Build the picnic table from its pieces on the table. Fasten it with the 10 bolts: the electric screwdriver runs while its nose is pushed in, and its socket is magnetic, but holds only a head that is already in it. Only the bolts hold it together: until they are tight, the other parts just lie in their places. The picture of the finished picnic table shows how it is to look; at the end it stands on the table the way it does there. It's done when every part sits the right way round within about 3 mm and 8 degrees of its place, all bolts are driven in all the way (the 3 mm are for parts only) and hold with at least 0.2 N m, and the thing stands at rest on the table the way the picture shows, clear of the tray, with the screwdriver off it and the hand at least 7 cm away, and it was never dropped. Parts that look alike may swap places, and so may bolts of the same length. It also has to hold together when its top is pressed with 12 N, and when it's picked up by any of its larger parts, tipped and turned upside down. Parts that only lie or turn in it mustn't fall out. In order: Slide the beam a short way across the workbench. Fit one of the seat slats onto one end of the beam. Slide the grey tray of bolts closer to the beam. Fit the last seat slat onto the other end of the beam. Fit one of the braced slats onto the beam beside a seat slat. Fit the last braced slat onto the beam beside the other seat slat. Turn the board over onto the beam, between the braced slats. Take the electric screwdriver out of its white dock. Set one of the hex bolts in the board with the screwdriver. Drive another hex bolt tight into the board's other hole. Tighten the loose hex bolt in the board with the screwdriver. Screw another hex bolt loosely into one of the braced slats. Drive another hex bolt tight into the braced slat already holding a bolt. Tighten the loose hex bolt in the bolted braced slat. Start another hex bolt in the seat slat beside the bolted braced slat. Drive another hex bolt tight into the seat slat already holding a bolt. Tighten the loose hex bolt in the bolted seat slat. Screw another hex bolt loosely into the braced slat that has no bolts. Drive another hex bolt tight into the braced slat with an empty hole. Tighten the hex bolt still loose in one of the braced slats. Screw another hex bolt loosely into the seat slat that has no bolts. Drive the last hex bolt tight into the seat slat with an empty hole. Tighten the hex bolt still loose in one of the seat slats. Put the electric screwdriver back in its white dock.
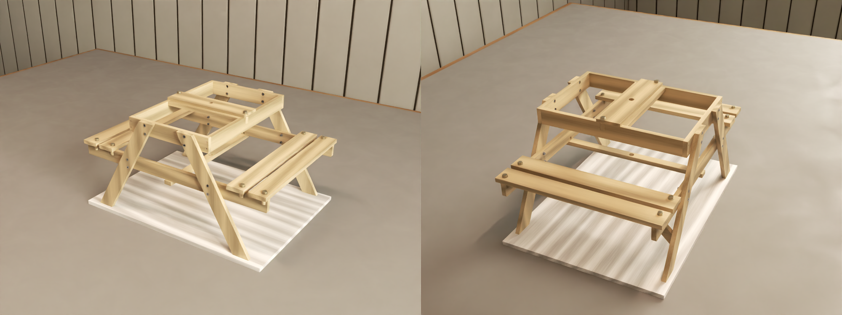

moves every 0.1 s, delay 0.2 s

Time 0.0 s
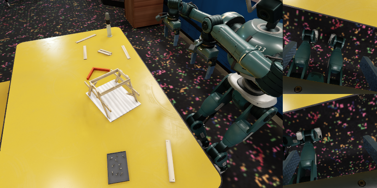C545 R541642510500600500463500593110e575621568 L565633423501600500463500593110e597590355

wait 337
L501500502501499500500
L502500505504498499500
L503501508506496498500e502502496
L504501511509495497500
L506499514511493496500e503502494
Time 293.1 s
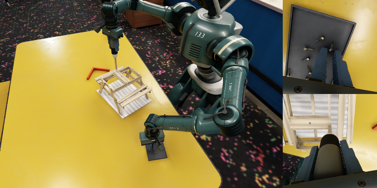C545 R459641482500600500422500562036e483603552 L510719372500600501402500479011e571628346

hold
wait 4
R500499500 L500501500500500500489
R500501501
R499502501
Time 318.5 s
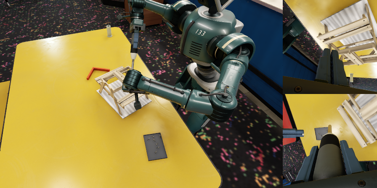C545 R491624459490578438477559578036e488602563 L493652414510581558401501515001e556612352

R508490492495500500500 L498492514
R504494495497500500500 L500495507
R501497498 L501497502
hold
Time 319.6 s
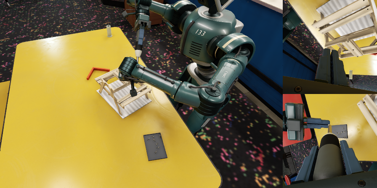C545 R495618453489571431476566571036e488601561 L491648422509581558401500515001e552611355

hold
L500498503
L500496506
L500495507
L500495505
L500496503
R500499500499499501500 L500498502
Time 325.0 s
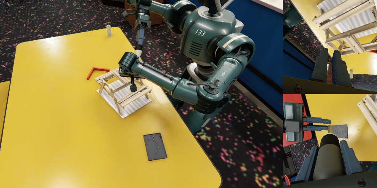C545 R495618453489571430476566571036e488601561 L491645426509581558401500515009e550610356

R492498526508499500500 L505527478495495498500
R488505529511499499500 L513535475490491496500
R485510530513499499500 L516540474488489495500
R484511531513499499500 L515540474487487495500e516501490
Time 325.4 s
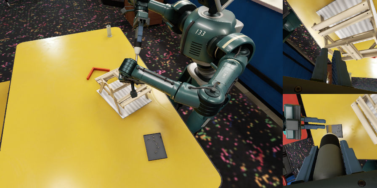C545 R492618462490577437475560576036e491601566 L492654419508584554401503510009e555613353

R485512531513499498500 L516540474487486495500
R486513531514499498500 L516540474487487496500
R486515530514499499500 L517540474487487497500
R486515530514499499500 L518540474487486498500
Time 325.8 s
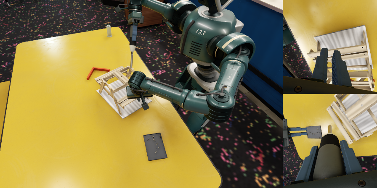C545 R485623475493588453475544586036e493602570 L499672408506592539401511489009e562614349

R485516531513499498500 L518539474487486498500
R485516530513499498500 L517539473488486498500e511505495
R484516530514499499500e502500503 L517539473488486499500
R484516529514498499500 L517537474488486500500e511507496
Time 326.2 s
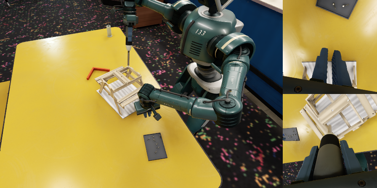C545 R480629486496595469474528592036e494603572 L506687398503597524405511469009e567617347

R484517529513498498500e502500502 L516532478490488501500
R484520529513499498500 L514528482492490501500
R488521521510499499500 L509519487493492501500
R494526511506499499500 L506513492495495501500
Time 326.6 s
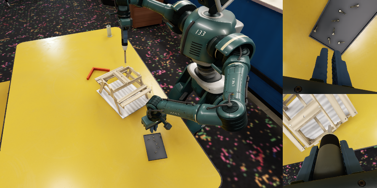C545 R472638501499600492472508596036e495605573 L514705386501600507415504448009e572621345

R498523505 L503507496498498500500
R500516502 L501502498
R500507501
R500502500
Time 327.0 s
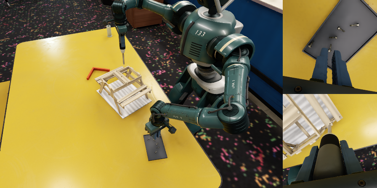C545 R469647505500600500471500596036e495607574 L516710383500600501418500443009e572622345

hold
hold
L500500500
hold
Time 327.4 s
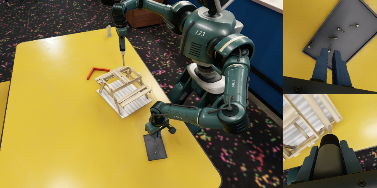C545 R469649505500600500471501596036e496608574 L516710383500600501418500443009e572622345

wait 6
R502503500 L500505499
R504510500 L500514499
R504512500501500500500 L500519499
R502509500 L499518498
R500506499 L499513498
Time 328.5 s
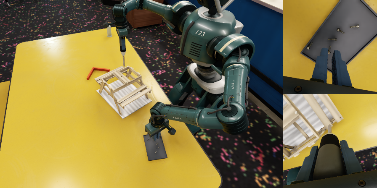C545 R470652505500600499471501596036e496609575 L516712383500600501418500443009e572623345

R500504499 L500508499e497501502
R500502500 L500505500
L500504500
L501503500
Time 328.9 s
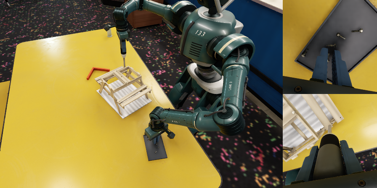C545 R470655505500600500471500596036e496609574 L516718382500600501418500443009e570626346

hold
L500500500500499500500
hold
hold
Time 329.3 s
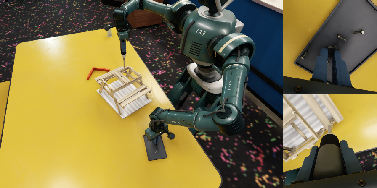C545 R470655505500600500471500596036e496609575 L516720382500600501418500443009e570626346

hold
R500501500
R500499500 L499501501
R500498500 L499501502500500500491
R500499501
hold
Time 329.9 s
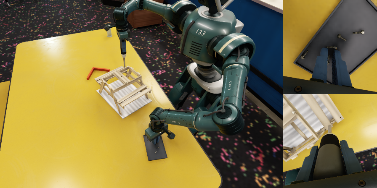C545 R470655505500600500471500596036e496609574 L516720382500600501419501442008e570626347

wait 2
R500500500
R501501501
hold
R501501502 L500497500
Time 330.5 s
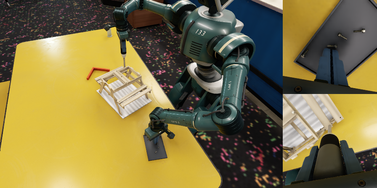C545 R470655505500600500471500596036e496609575 L515720383500600501419500442001e570626347

R499501501 L499487500500501500500
L497474499503504500500
R499501499 L497463499507508499500
R500501498 L496456500510512499500
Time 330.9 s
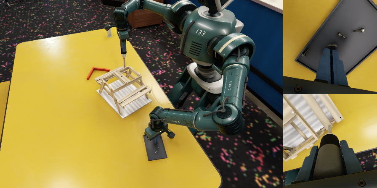C545 R470655506500600500471500596036e496610575 L515716383500600502418501443001e571624346

R501500498 L495453501513516499500e513481494
R502500500 L495452501514518500500
R502501501 L494450501515517501500
L495449500515517502500
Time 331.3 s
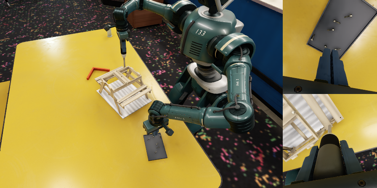C545 R470655505500600501471499596036e496609574 L514699383502599515410508458001e576618343

R500502501 L496450500515517503500
R499502500 L496451499515517503500
L496451499516516504500
L495453500515515505500e499491500
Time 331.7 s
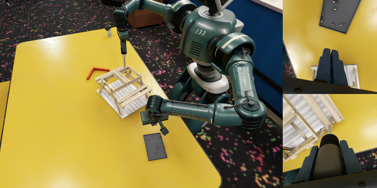C545 R470655505499600500471500596036e496609575 L512674383505592538401511488001e581613342

L496460500512513505500
L496469501509510504500
L497480501507506502500
L498488500504503501500
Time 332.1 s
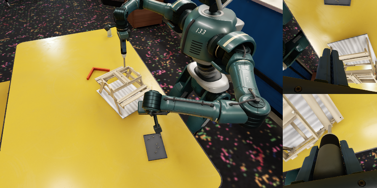C545 R470655505500600500471500596036e496608575 L510657382508584553400504509001e580610342

L499496500502501501500
L500499500
hold
hold
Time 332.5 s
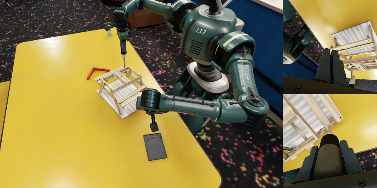C545 R470655505500600500471500596036e496609575 L510651383509581558401501515001e580610342

hold
R500500500
R500498500
R500498500
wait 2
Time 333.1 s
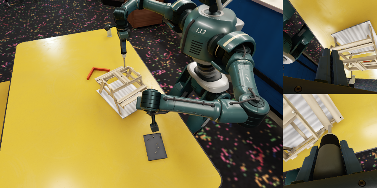C545 R470655505500600500471500596036e496608575 L510651382509581558401501515001e580610342

R499500500
R499501500
R498501500
hold
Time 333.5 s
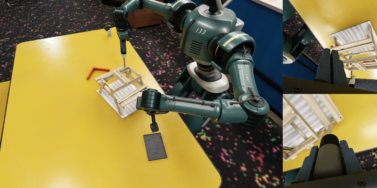C545 R470655505500600500471500596036e496608575 L510651382509581558401501515001e580610342

R500501501
R502501502
R502501501
R502500499
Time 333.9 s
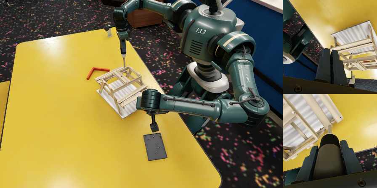C545 R470655505500600500471500596036e496609575 L510651382509581558401501515001e580610342

R501500498
R499501498
R498501499
R498501500
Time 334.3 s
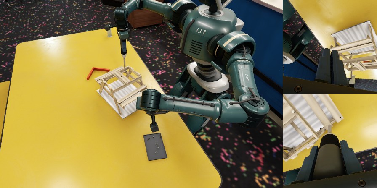C545 R470655505500600501471499596036e496608575 L510651382509581558401501515001e580610342

R500502501
R501502501
hold
hold
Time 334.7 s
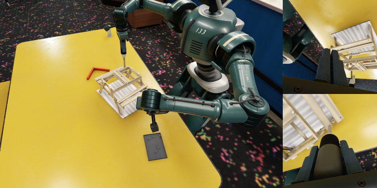C545 R470655505500600500471500596036e496609575 L510651382509581558401501515001e580610342

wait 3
R500498500
R500492500
R499485499
R498480498
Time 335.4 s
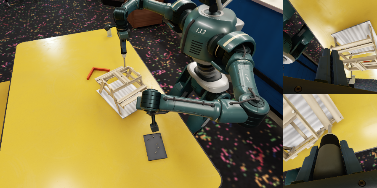C545 R470654505500600500471500596036e496608575 L510651383509581558401501515001e580610342

R498484498
R498495499
R499503500
hold
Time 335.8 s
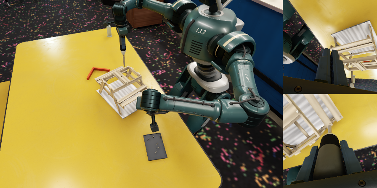C545 R469648505500600500471500596036e495607574 L510651382509581558401501515001e580610342

hold
hold
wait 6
R501501500
R502507500
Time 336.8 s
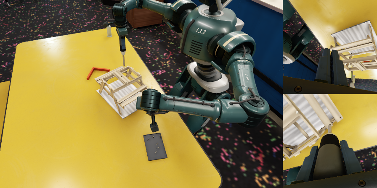C545 R469649505500600500471500596036e495607574 L510651382509581558401501515001e580610342

R503511500
R502510500
R500507500
R500505500
